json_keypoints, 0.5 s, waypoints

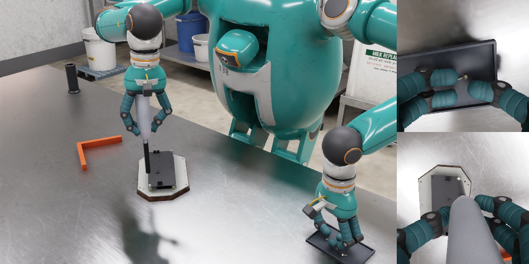R 499 7 189, 6 -3 -100, 82 -57 6, 18, tips 0 -17 143, 12 20 145, -12 16 145. L 363 414 8, -10 1 -100, -33 -94 2, 9, tips 0 13 130, 12 -13 131, -12 -12 131. Base. Camera 1029 642 608, -66 -59 -47, -66 75 -1
{"right": {"points": [492.4, 10.7, 308.7, 483.7, 17.9, 187.7, 514.8, -4.0, 190.2], "thumb": [0.0, -17.4, 143.1], "index": [11.5, 19.6, 145.4], "middle": [-11.5, 16.1, 145.0]}, "left": {"points": [374.8, 412.8, 127.2, 358.5, 400.4, 8.0, 367.9, 427.4, 7.4], "thumb": [0.0, 13.2, 129.7], "index": [11.5, -12.6, 130.8], "middle": [-11.5, -12.4, 130.7]}, "base": [0.0, 0.0, 0.000]}

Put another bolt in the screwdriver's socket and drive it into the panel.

{"right": {"points": [492.1, 10.6, 309.7, 489.5, 13.7, 189.2, 508.7, 0.2, 190.7], "thumb": [0.0, 8.6, 129.2], "index": [11.5, -6.6, 134.4], "middle": [-11.5, -2.5, 137.1]}, "left": {"points": [374.4, 413.2, 123.8, 358.3, 401.0, 4.7, 367.6, 427.8, 4.1], "thumb": [0.0, 13.6, 129.7], "index": [11.5, -12.4, 130.9], "middle": [-11.5, -12.2, 130.8]}}
